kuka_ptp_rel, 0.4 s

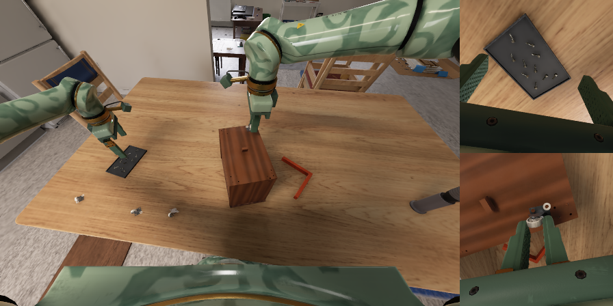R joints 120 19 -114 92 -95 87 -51, 502 -73 233, 0 0 -100, 100 2 0, 17. L joints 86 59 -89 80 -123 94 -74, 531 414 109, 0 0 -100, -93 -38 0, 108. Torso joints 299. Base. Head 0 54. Camera 155 0 565, 59 0 -81, 0 -100 0

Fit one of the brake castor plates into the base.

R: PTP_REL {A1 -0.68, A2 -0.39, A3 0.50, A4 -2.09, A5 -0.32, A6 0.93, A7 19.33}
R: GRIP(14.1)
L: PTP_REL {A1 0.00, A2 0.04, A3 0.01, A4 0.06, A5 -0.01, A6 0.00, A7 0.02}
